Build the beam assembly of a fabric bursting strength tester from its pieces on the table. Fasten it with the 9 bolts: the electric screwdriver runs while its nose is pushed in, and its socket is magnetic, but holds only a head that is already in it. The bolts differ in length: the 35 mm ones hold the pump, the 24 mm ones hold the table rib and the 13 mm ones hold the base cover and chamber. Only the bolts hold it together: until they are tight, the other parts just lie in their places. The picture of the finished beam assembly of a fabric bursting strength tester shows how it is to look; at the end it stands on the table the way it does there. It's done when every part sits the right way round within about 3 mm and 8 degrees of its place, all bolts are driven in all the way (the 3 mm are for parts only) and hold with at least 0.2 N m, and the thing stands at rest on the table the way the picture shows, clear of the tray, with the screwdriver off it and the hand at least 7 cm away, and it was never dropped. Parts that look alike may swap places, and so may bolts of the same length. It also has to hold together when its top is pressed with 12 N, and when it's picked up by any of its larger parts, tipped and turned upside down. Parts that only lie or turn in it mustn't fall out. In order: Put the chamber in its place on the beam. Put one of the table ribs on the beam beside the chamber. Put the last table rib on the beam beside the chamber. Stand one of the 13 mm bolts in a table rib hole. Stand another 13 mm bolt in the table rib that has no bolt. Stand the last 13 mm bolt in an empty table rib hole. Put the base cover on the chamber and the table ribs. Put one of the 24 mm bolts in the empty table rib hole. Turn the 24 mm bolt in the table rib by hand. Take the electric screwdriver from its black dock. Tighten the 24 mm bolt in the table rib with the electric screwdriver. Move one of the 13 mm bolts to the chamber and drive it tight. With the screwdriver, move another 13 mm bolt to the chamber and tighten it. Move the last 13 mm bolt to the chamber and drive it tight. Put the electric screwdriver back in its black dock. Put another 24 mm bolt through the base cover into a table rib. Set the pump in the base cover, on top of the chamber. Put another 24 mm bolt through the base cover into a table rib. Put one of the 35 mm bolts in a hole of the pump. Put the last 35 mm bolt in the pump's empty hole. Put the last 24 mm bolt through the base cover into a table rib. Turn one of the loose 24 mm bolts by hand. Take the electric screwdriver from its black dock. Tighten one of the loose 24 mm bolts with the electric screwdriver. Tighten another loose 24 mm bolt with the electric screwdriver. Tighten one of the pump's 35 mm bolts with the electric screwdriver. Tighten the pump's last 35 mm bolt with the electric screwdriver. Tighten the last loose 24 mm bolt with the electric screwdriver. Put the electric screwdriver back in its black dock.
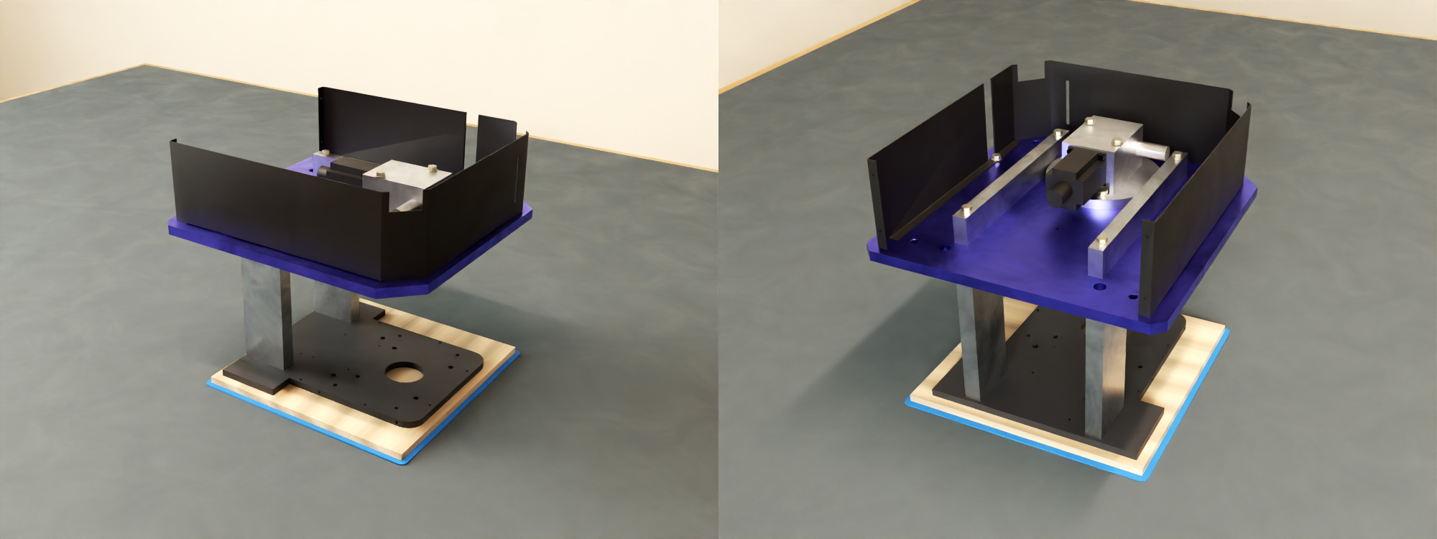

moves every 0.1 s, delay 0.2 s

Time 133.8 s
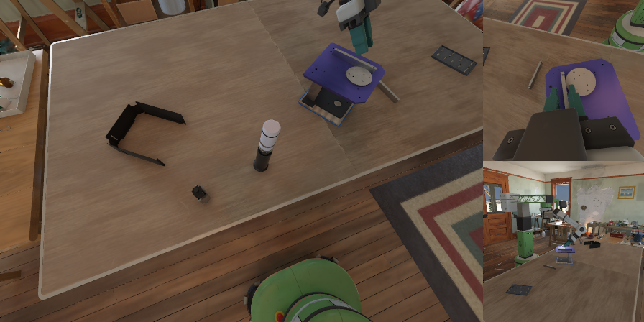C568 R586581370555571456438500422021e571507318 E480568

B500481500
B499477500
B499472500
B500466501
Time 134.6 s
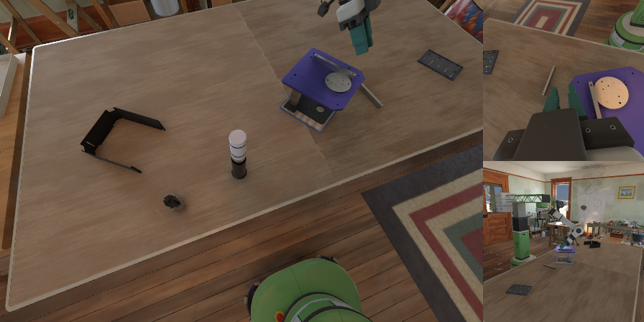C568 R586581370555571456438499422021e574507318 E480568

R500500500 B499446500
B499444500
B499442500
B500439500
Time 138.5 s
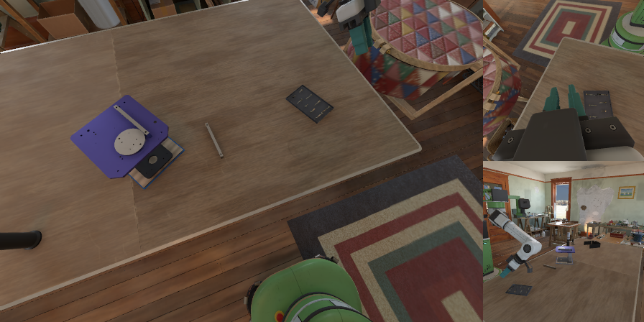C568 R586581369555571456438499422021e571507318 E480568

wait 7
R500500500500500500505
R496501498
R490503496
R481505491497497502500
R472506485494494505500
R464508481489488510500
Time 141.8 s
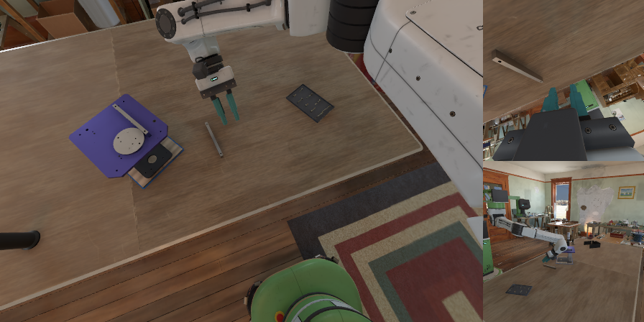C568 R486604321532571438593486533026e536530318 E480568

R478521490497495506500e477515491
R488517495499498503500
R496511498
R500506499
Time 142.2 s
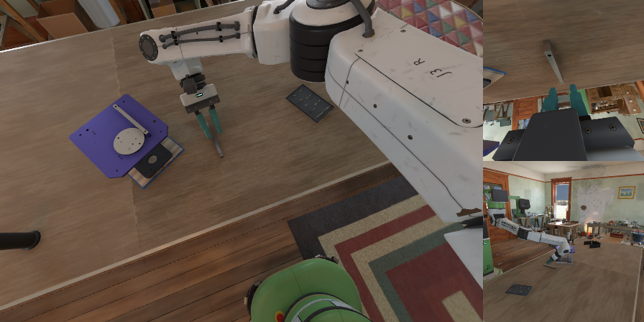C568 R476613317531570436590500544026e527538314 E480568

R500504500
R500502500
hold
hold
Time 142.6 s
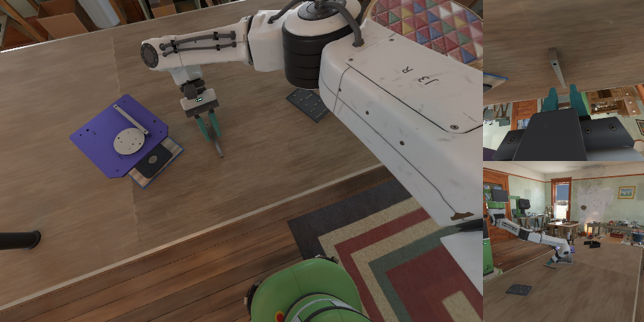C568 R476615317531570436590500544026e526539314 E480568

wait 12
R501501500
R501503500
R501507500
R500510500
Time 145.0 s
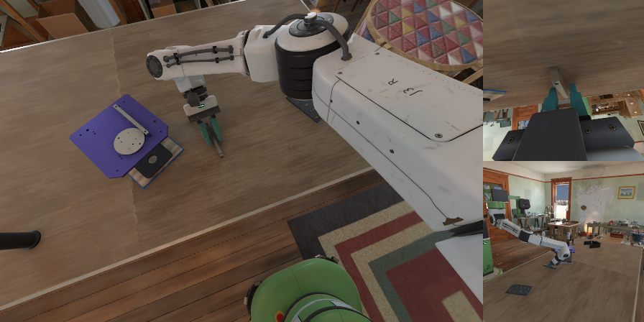C568 R476621317530571436590500543026e524543312 E480568

hold
hold
hold
hold
hold
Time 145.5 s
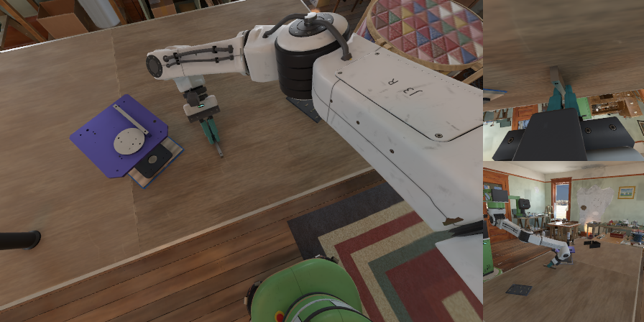C568 R476621317530571436590500543008e524543312 E480568

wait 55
R501499499
R500494499
R500487500500499501500
R499479501500497504500e510484507
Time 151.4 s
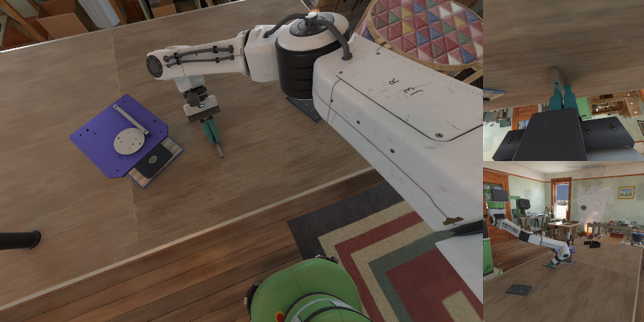C568 R476620317530571436590500543008e525543312 E480568

R499473501501493509500
R499472500501488514500
R499474499501484519500
R499477499501482521500
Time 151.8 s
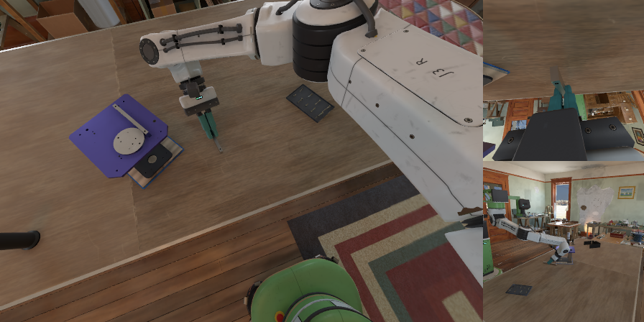C568 R476608317527576441582513555008e532535316 E480568

R498478500502481521500
R496480499503480520500e521488504
R496481499504479519500
R494482499504479518500
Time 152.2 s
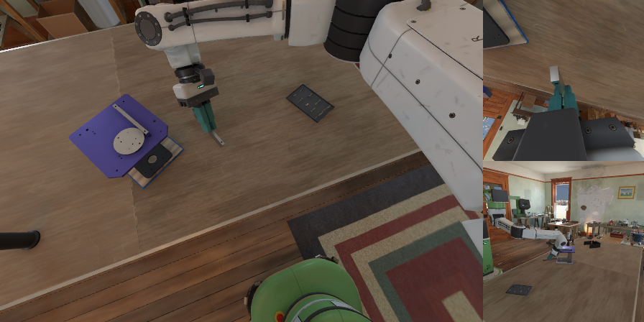C568 R475600317517586451556532577008e543531319 E480568

R493483499505479518500
R492482499505478517500
R491482499506478517500e511492501
R490483499507477516500
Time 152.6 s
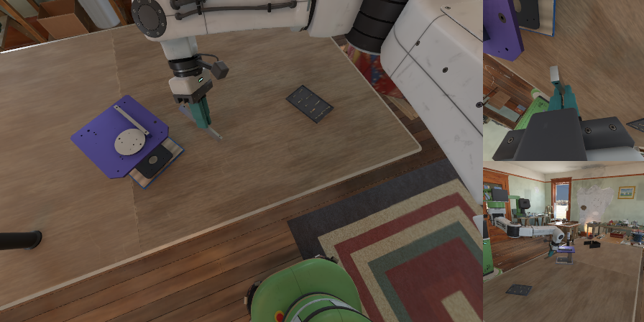C568 R472594316509592461524536590008e550528320 E480568

R489483499507477515500
R487485499508477514500
R484486498509476513500
R483487497509476513500e499495501
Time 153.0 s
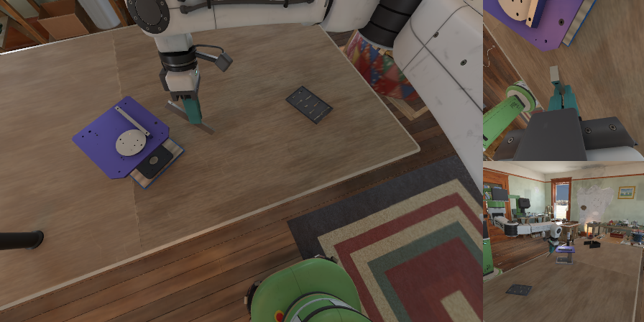C568 R466587316498597475479524595008e553527320 E480568

R483489496509476512500
R483490496510476511500
R480490497511476511500
R479492497512476510500e493496500
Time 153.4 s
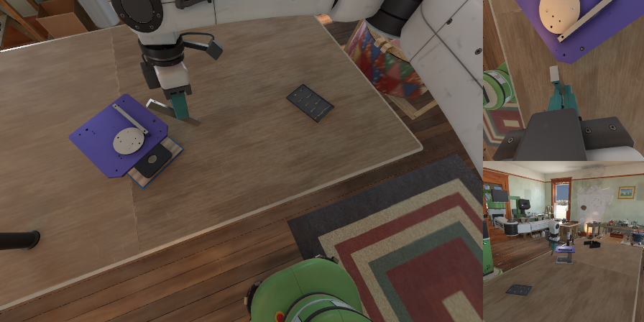C568 R460581314489598485447507585008e552524320 E480568

R479493496513476509500
R479494495513476508500
R479494494514476507500
R478494493515476506500
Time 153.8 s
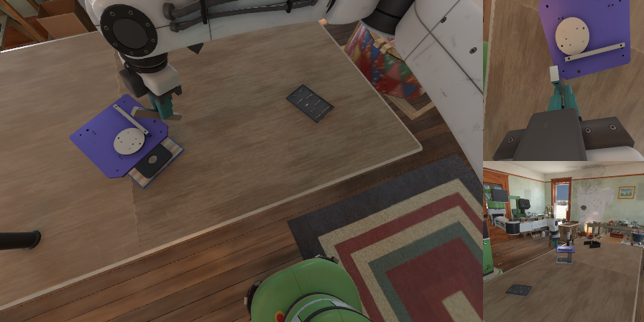C568 R451579313479598498421485560008e549523320 E480568

R477494494515477506500e487493499
R477495494515477505500
R478496495516477504500
R478497494517477503500
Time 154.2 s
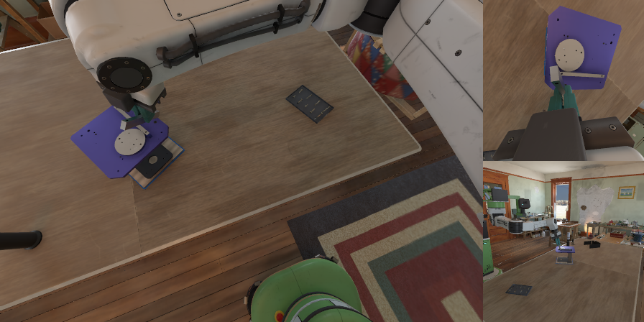C568 R440579310469594512407467518008e543523320 E480568

R478496494517478503500
R478497493518478502500
R478497494519478501500
R479497493519479500500
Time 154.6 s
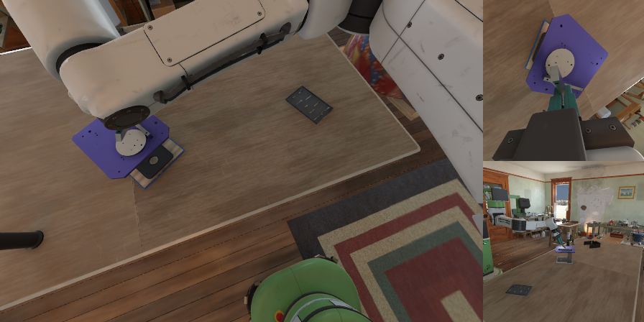C568 R432578308461589523408464483008e537521319 E480568

R480499493519479499500e482490496
R480500493520480499500
R480502493521481498500
R479506492520481498500
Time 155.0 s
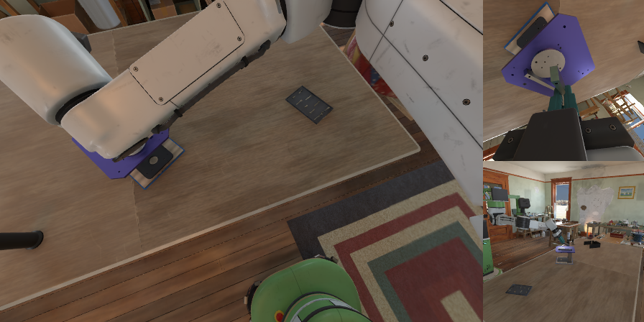C568 R422578305452580536421478442008e529517317 E480568

R478510492519483497500
R481517493515488498500
R486521495510493499500
R494518498504497499500
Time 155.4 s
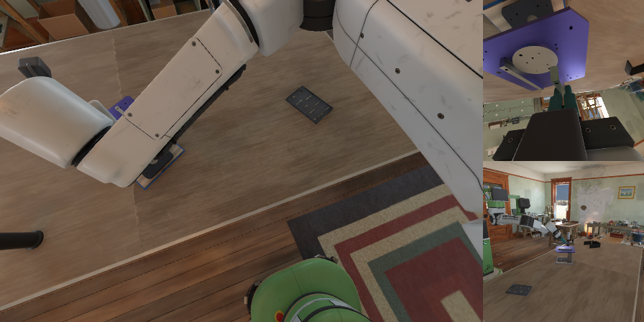C568 R414582302446572543435497424008e519518314 E480568

R498512499501499500500
R500507499
R501504499
hold
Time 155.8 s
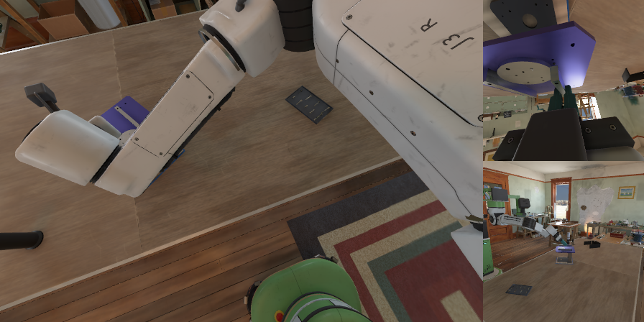C568 R412589301445571544437500423008e517522312 E480568

hold
hold
R500499500
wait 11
R500500500500499500500
R500501500
R501502501
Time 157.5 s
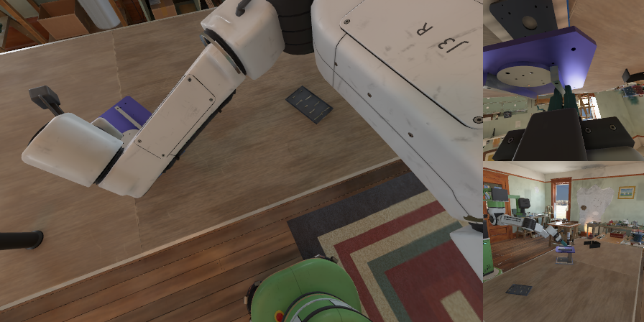C568 R412589301445571544437500422008e517523312 E480568

R501503501
R501503500
hold
R500500499
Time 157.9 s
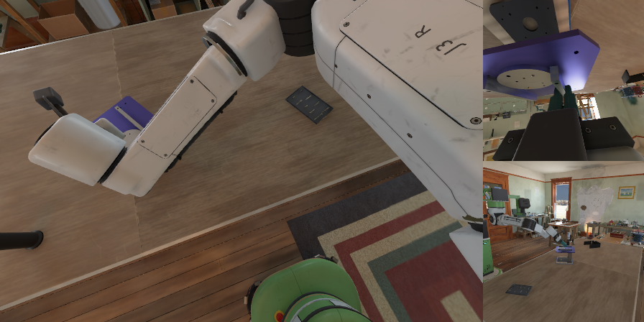C568 R412590302445571544437500422008e517524313 E480568

R499500499
R500501500
R500501500
R501502500
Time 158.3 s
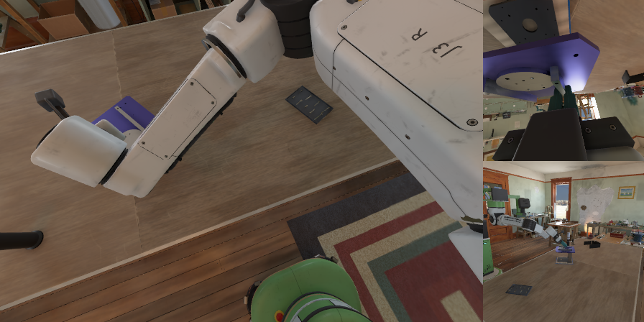C568 R412591302445571544437500422008e517524312 E480568

hold
hold
hold
hold
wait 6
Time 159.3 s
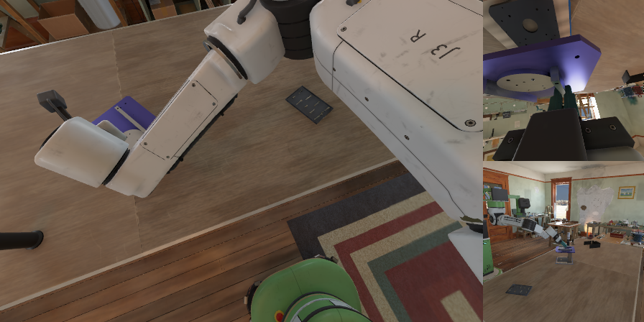C568 R412591302445571544437500422008e517525313 E480568

hold
hold
hold
hold
R500502500500500499514
R500502500500500499513
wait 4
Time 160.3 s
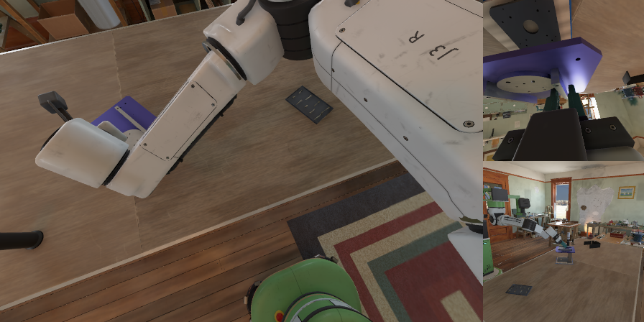C568 R412592302445571544437500422021e517525312 E480568

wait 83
R500498500
R500493500
R502487501
R510482504499501500500
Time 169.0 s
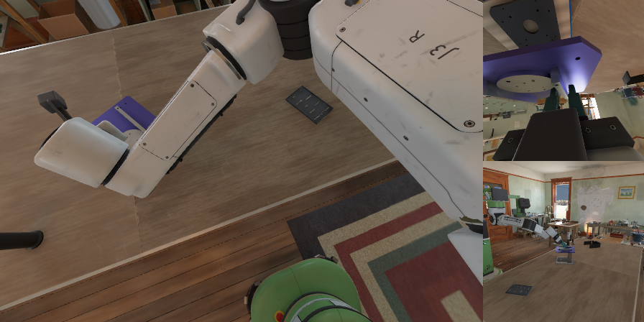C568 R412591302445571544437500422021e517524312 E480568

R522481509498503499489
R536488516496508498500
R546499521494513496500
R551505523493518495500e531493508
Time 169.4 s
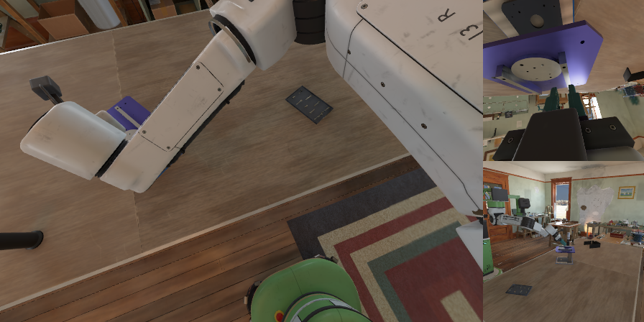C568 R421584306449573545433499426021e525519316 E480568

R552508523493521495500
R551510524494522494500
R551510526495522494500
R552512526496523495500
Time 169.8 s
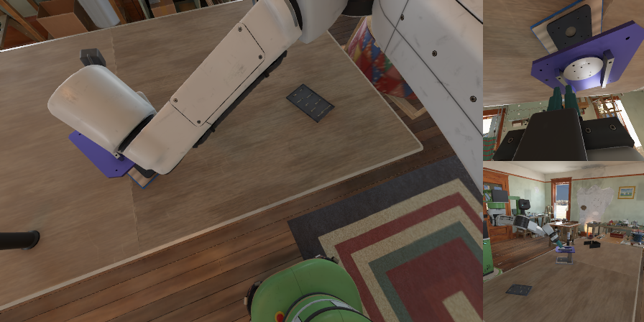C568 R440584314465580549417497444010e538514319 E480568

R553512525497523495500e525500503
R552512522498523495500
R551512521500523495500
R551511521502523496500
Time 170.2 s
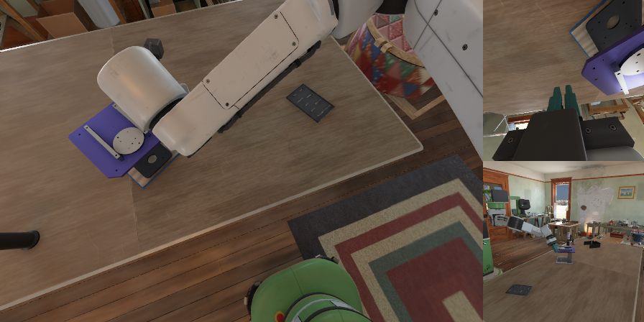C568 R465591326491585552402502479010e549517320 E480568

R550509522503523496500e519503500
R549510523504523496500
R549511524506522496500
R550511523507521496500
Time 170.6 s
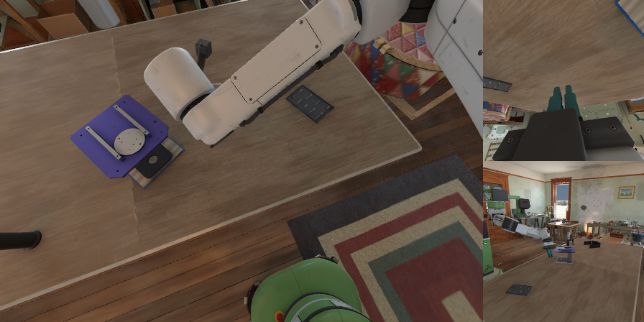C568 R484595334511583554401507509010e558519320 E480568

R551510523508521496500e517506498
R550509522509521496500
R549509521511521496500
R549512519512520496500
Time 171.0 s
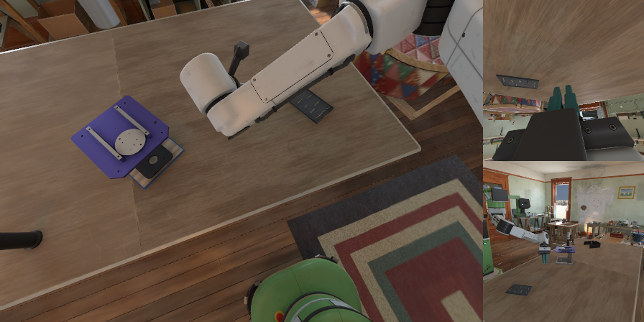C568 R506601344533576556409510540010e565524319 E480568

R548514518513518496500e512513497
R546519518512516497500
R542522518510513498500
R533523514507508498500
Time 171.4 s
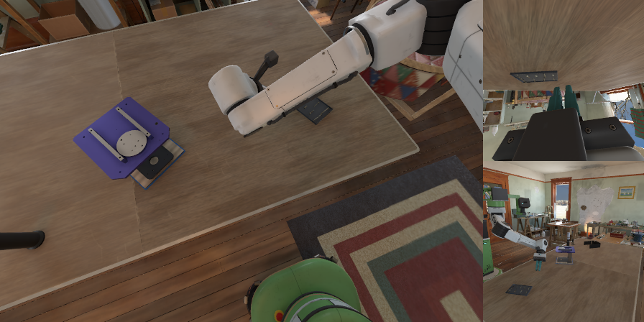C568 R529609354555563556427504568010e571530318 E480568

R521523509504503499500
R510517504
R503511502
R500506500
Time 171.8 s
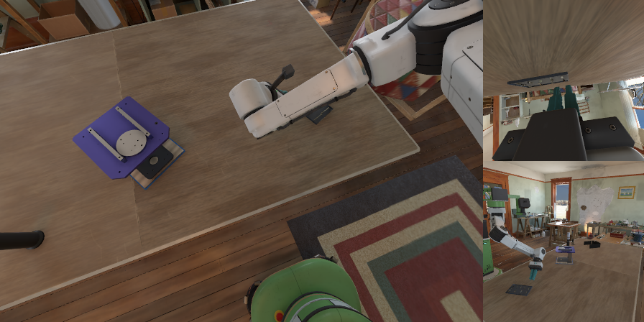C568 R539617358560558555432500573010e574536316 E480568

R500504500
R500502500
hold
hold
